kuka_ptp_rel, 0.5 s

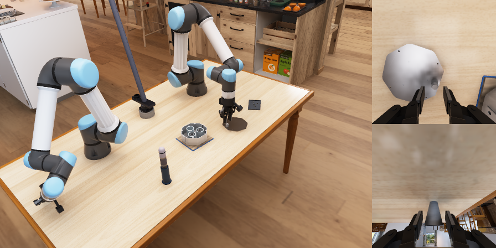R joints -65 18 125 120 130 -56, 207 -781 43, -71 0 -71, 0 -100 0, 43. L joints 9 12 122 133 88 7, 498 205 67, 0 -4 -100, -4 -100 4, 36. Camera 1403 -985 1093, -59 56 -58, 72 69 -8

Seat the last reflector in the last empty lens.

R: PTP_REL {A1 -0.35, A2 0.60, A3 0.78, A4 1.77, A5 0.39, A6 -0.49}
R: GRIP(19.4)
